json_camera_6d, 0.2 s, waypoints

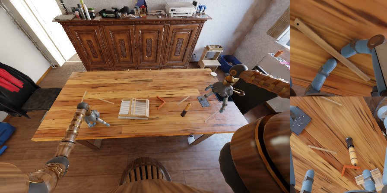R 554 23 830, 0 62 79, -99 12 -9, 195, tips 0 -110 179, 109 0 179, 0 109 179, -109 0 179. L -501 260 1047, 0 62 79, 30 -75 59, 21, tips 0 21 162, 146 0 158, 0 -20 163, -146 0 158. Base. Camera 987, 0 -61 -79
{"right": {"position": [0.554, 0.023, 0.830], "rotation": [0.145, 0.779, -0.610, -0.989, 0.117, -0.086], "gripper": 0.195, "thumb": [0.000, -0.110, 0.179], "index": [0.109, 0.000, 0.179], "middle": [0.000, 0.109, 0.179], "ring": [-0.109, 0.000, 0.179]}, "left": {"position": [-0.501, 0.260, 1.047], "rotation": [-0.955, -0.230, 0.186, 0.296, -0.751, 0.590], "gripper": 0.021, "thumb": [0.000, 0.021, 0.162], "index": [0.146, 0.000, 0.158], "middle": [0.000, -0.020, 0.163], "ring": [-0.146, 0.000, 0.158]}, "base": [0.000, 0.000, 0.000]}

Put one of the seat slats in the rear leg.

{"right": {"position": [0.554, 0.023, 0.830], "rotation": [0.145, 0.782, -0.607, -0.989, 0.116, -0.086], "gripper": 0.195, "thumb": [0.000, -0.110, 0.179], "index": [0.109, 0.000, 0.179], "middle": [0.000, 0.109, 0.179], "ring": [-0.109, 0.000, 0.179]}, "left": {"position": [-0.500, 0.261, 1.047], "rotation": [-0.955, -0.229, 0.186, 0.295, -0.752, 0.590], "gripper": 0.013, "thumb": [0.000, 0.017, 0.162], "index": [0.146, 0.000, 0.158], "middle": [0.000, -0.015, 0.163], "ring": [-0.146, 0.000, 0.158]}, "base": [0.000, 0.000, 0.000]}
